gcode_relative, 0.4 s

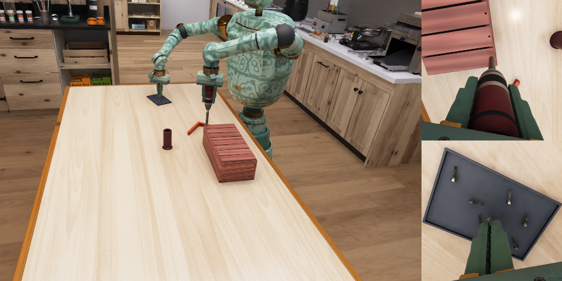R 428 -391 797, 1 1 -100, 60 -80 -1, 2. L 510 193 1001, 0 0 -100, 71 -71 0, 34. Base. Camera 1341 1231 1575, -55 -66 -51, -79 60 7

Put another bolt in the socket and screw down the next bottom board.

T1 G91 G1 X14.3 Y88.1 Z17.3 A17.0 B-4.7 C9.0 S2.8
T2 G91 G1 X-0.4 Y-4.9 Z-0.4 A0.0 B0.0 C0.0 S0.0
